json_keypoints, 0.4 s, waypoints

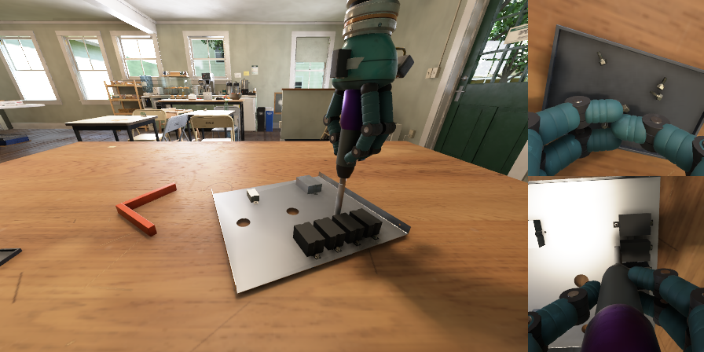R 488 -134 154, 0 -2 -100, -94 -35 1, 19, tips 0 -18 145, 12 17 146, -12 19 147. L 369 478 28, 4 -3 -100, 29 -96 4, 0, tips 0 5 129, 12 -4 130, -12 -3 130. Base. Head 0 24. Camera 195 0 238, 91 0 -41, 0 -100 0
{"right": {"points": [488.2, -132.1, 273.8, 506.3, -127.1, 153.6, 469.4, -140.8, 153.9], "thumb": [0.0, -18.3, 144.8], "index": [11.5, 17.4, 145.7], "middle": [-11.5, 18.9, 146.7]}, "left": {"points": [364.6, 481.4, 147.9, 372.3, 468.2, 28.4, 366.6, 487.3, 27.6], "thumb": [0.0, 5.4, 128.7], "index": [11.5, -3.7, 130.1], "middle": [-11.5, -2.9, 129.7]}, "base": [0.0, 0.0, 0.000], "head": [0.000, 0.420]}

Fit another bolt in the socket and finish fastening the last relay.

{"right": {"points": [489.3, -131.4, 267.3, 500.5, -129.0, 147.3, 477.6, -137.5, 147.4], "thumb": [0.0, 11.8, 129.7], "index": [11.5, -4.7, 136.6], "middle": [-11.5, -9.9, 132.9]}, "left": {"points": [364.0, 453.4, 158.2, 381.6, 427.4, 41.9, 378.9, 447.0, 38.8], "thumb": [0.0, 1.8, 126.7], "index": [11.5, -0.5, 128.0], "middle": [-11.5, -0.6, 128.3]}, "head": [0.000, 0.422]}
